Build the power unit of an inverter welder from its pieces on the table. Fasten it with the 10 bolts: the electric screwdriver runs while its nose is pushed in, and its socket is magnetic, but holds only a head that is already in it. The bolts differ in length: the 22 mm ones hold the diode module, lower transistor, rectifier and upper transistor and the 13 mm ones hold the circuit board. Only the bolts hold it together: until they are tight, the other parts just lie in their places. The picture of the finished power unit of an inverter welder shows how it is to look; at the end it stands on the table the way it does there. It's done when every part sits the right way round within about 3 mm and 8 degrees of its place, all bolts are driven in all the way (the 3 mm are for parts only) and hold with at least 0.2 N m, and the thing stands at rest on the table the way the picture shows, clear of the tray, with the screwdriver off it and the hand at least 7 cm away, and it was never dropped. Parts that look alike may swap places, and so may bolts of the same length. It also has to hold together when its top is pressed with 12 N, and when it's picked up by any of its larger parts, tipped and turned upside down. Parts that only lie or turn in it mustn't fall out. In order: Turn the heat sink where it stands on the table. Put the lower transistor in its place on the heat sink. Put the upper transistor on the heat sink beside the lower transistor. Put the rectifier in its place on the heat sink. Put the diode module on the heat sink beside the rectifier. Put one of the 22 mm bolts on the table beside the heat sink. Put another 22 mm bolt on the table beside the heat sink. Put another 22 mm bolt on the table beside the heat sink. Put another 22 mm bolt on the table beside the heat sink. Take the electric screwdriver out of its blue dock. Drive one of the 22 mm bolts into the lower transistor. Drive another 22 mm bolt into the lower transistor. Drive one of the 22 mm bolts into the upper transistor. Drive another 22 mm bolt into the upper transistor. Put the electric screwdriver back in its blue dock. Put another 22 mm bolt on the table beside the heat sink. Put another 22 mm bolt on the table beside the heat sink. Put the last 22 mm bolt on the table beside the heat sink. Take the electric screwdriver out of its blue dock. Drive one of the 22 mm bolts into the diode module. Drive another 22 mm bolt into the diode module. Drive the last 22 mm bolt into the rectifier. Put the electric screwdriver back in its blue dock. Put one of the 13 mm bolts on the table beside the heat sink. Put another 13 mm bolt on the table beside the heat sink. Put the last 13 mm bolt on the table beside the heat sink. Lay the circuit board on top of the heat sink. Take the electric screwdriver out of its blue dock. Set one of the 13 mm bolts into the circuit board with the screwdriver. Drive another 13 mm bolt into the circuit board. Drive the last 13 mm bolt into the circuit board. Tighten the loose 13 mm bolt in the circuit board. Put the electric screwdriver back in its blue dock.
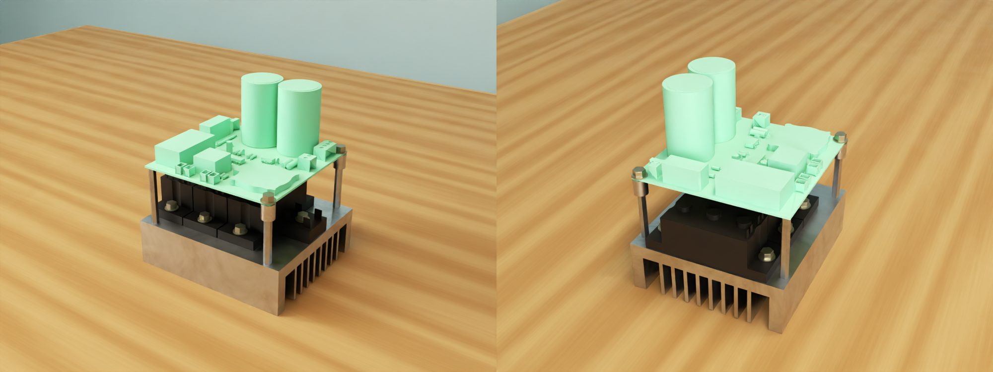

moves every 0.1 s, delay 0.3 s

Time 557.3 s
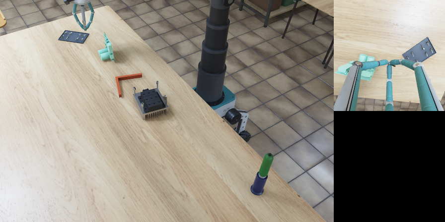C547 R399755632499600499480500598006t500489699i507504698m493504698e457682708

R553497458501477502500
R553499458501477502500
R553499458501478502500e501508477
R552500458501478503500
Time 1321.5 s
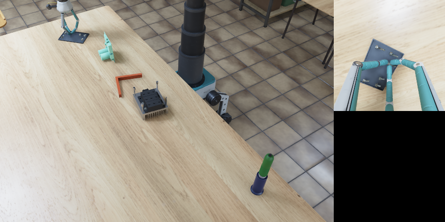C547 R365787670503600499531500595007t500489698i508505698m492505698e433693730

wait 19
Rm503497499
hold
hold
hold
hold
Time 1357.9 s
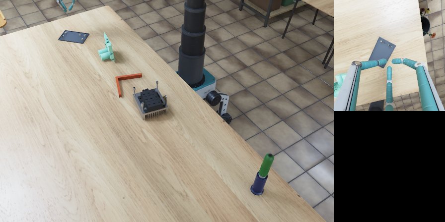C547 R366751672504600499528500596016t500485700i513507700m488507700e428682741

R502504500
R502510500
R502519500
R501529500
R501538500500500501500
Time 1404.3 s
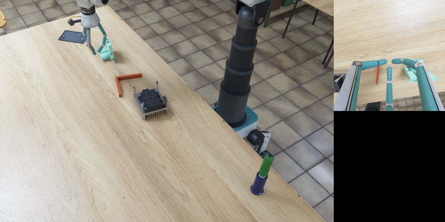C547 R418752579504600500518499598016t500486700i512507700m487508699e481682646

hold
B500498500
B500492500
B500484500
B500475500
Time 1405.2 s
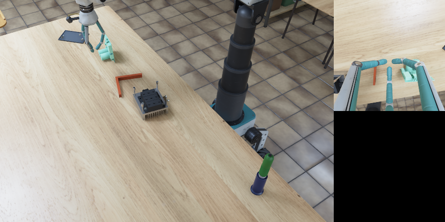C547 R415751584503600500519499598016t500486700i512507700m487508699e478682652

B500443500
B500440500
B501438500
B501436500
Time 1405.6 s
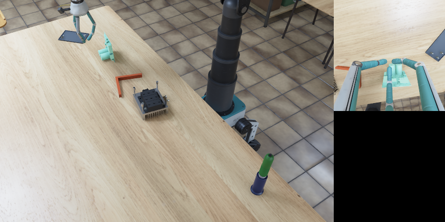C547 R401752605504600499519500598016t500486700i512507700m487508699e466682670

B500435500
B500435500
B500438500
B501443500
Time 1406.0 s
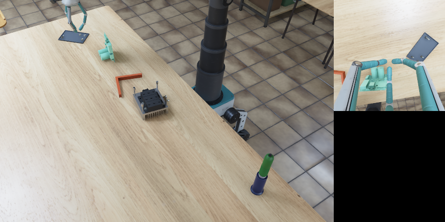C547 R387751626504600500519500598016t500486700i512507700m487508699e452682692

B501450500
B500457500
B500464500
B500471500
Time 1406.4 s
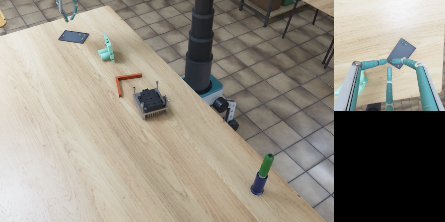C547 R371752650504600499519500598016t500486700i512507700m487508699e437682714

B500479499
B500487500
hold
hold
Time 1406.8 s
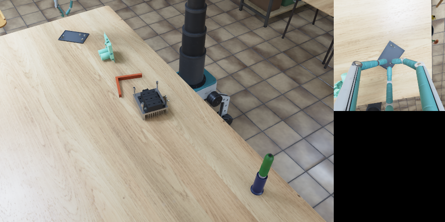C547 R365751660504600500519500598016t500486700i512507700m487508699e428682727

hold
hold
hold
hold
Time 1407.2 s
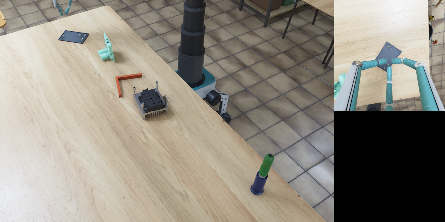C547 R363752663504600499519500598016t500486700i512507700m487508699e426682730

hold
hold
hold
hold
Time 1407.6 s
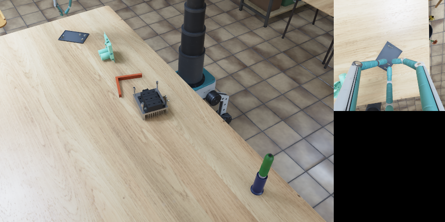C547 R363751662504600500519500598016t500486700i512507700m487508699e426682730

hold
hold
hold
R502499500
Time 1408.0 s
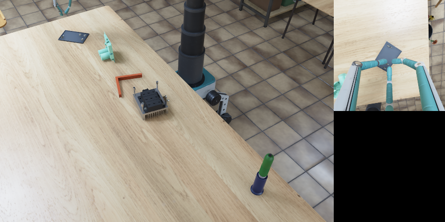C547 R363752663504600499519500598016t500486700i512507700m487508699e426682731

R502503500
R502508500
R503518500
R504527500
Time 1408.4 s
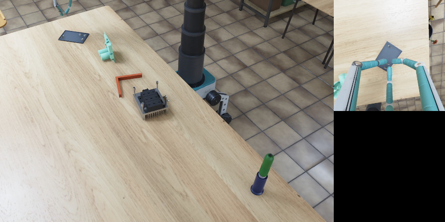C547 R363752663504600499519500598016t500486700i512507700m487508699e426682730

R505536500
R505541500500500501500
R505541500
R505538501
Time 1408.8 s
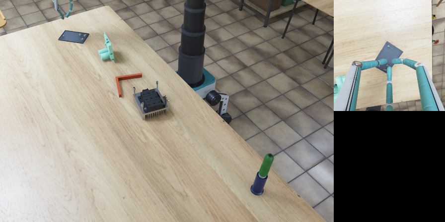C547 R364758663504600500519500598016t500486700i512507700m487508699e427684730

R505528500
R504520500
hold
R501504500
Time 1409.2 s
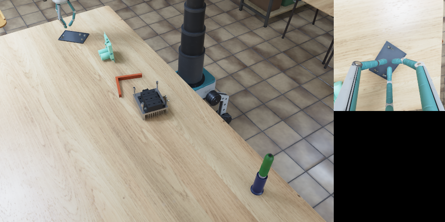C547 R365772663504600500519500598016t500486700i512507700m487508699e430689728

hold
hold
hold
hold
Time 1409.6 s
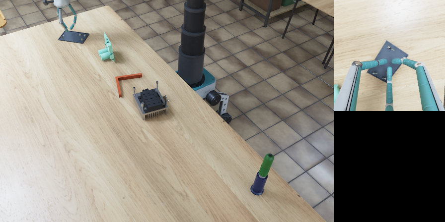C547 R365776663504600500519500598016t500486700i512507700m487508699e431691727

hold
hold
R502498500
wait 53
R499500499
R495503497e497496491
R489508493
R482513490
R479516489
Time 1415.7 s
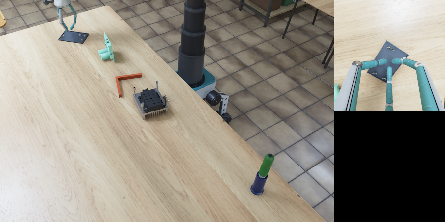C547 R365776663503600499519500598016t500486700i512507700m487508699e431691727

R481516491
R488514495
R495511498
R499508500
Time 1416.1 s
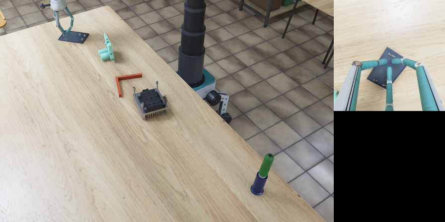C547 R360780660504600499519500598016t500486700i512507700m487508699e430689718

hold
R501502500
hold
hold
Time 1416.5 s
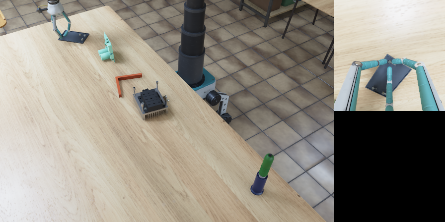C547 R356785659504600499519500598016t500486700i512507700m487508699e430688710

Ri501500500
Rt500504500i497498500m504498500
Rt500505498i495497498m504497498
Rt500506498i493496498m506496498
Rt500505498i494496498m505497498
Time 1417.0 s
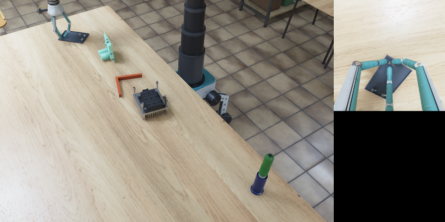C547 R356786659503600499519500598016t500486700i512507700m487508699e430688710

R503498500i496497499
R504498501
R505498501
R505498502m502498500
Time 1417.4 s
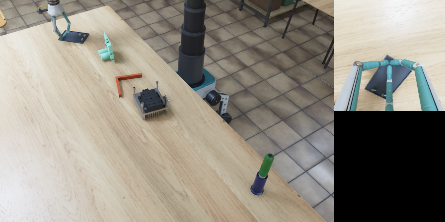C547 R356786659503600499519500598005t500491698i507505698m492505698e430688710

R505499501
R506499502
hold
R505500501
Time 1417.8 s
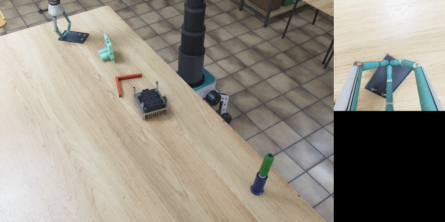C547 R357786659503600499519500598005t500491698i507504698m492505698e430689711

R503501500
Rt500503500
R501502499t500501500i498499499m501499499
R501503500t500501500i500499500m500499500
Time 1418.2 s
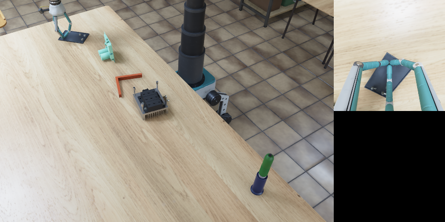C547 R358786659503600499519500598005t500491698i507504698m492505698e431690713

Rt500499499i501500500m499500500
R502502500t500499499i502501500m498501500
Rt500499500i502501500
Rt500499500
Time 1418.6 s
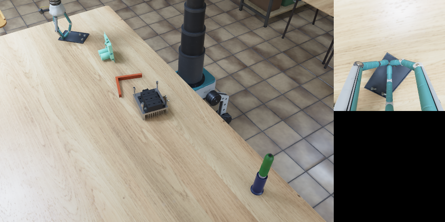C547 R358787659503600499519500598006t500490699i507505698m492505698e431690712

hold
hold
Ri502500501m498501501
hold
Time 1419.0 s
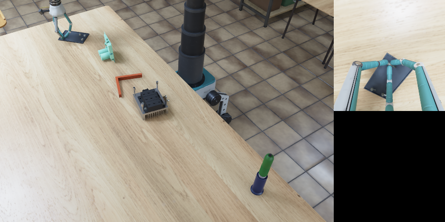C547 R358787659503600499519500598009t500489698i508506698m491506698e431690712

Rt500496502i504501502m497502502
Rt500499501i500499501m500500501
Rt500502500i496497499m504498499
Rt500504499m505497498
Ri496497499
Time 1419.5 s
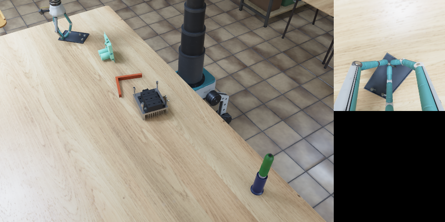C547 R358787659503600499519500598010t500488698i509506698m490506698e431690712

hold
R502501501m503498499
hold
hold
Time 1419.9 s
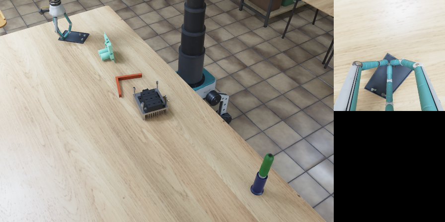C547 R358787659503600499519500598006t500489698i507504698m492505698e431690712

hold
hold
hold
hold
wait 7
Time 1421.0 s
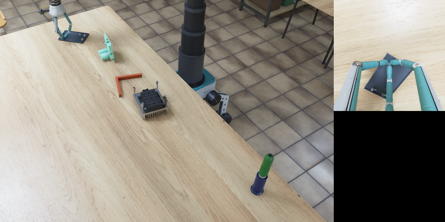C547 R358787659503600499519500598006t500489698i507504698m492505698e431690712

hold
hold
Ri496499498
hold
hold
Ri497498499
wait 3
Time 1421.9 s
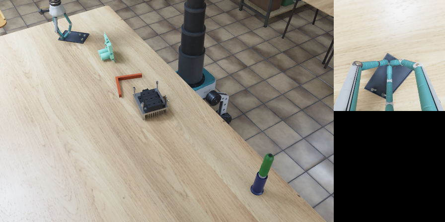C547 R358787659503600499519500598006t500489698i506505698m492505698e431690712

hold
Ri497497499
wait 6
R502499501
R502496501
R502491501
R503484501500498500500i497498499
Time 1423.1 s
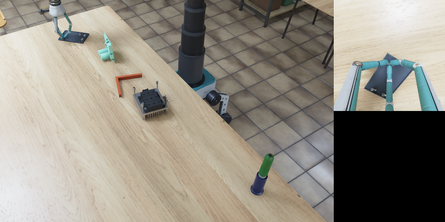C547 R358787659503600499519500598006t500489698i507504698m492505698e431690712

R505477502500496501500
R508473505500492501500e495495525
R512471509499487501500
R517471513499480502500
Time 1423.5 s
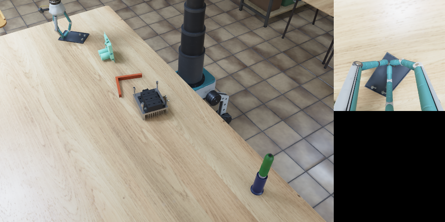C547 R358785659503600499518500598006t500489699i507504698m492505698e431690713

R523475518499473502500
R528478521500467503500
R530480523500463504500
R531482523500462504500e504489552
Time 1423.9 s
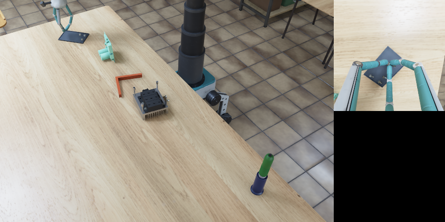C547 R361776662501600499502501600006t500489699i507504698m492505698e430689725

R531483524501461504500
R531483524501462504500
R532483524502461504500
R532483524502461504500
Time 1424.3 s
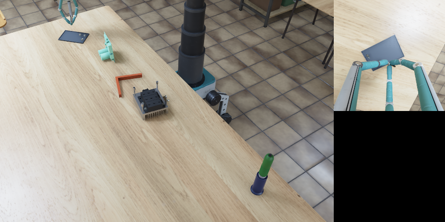C547 R371769670496600499461500592006t500489699i507504698m492505698e431687743

R532482524503461505500
R531482525503462505500
R531483524503462505500
R531483524504462505500
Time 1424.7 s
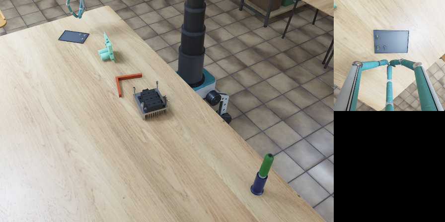C547 R381764678491600498424495565006t500489699i507504698m492505698e434682759

R531483524505462505500e510468537
R531482524505462506500
R530483524505463506500
R529485522505466505500
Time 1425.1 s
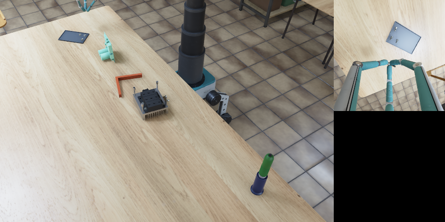C547 R391759687486599497404487526006t500489699i507504698m492505698e437674773

R525487519504471504500
R520490514504478503500
R513492509503485502500m503499500
R509495505502491501500
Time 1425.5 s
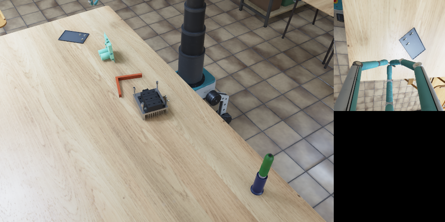C547 R400754695480598496403480484006t500489699i507504698m492505698e441664784

hold
R503498501500498500500m503498499
hold
hold
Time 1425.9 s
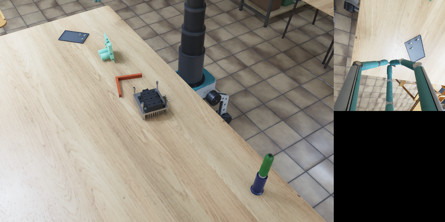C547 R404751698479598495408478467006t500489699i507504698m492505699e444658789

hold
hold
B500502500
B500507500
B500513500
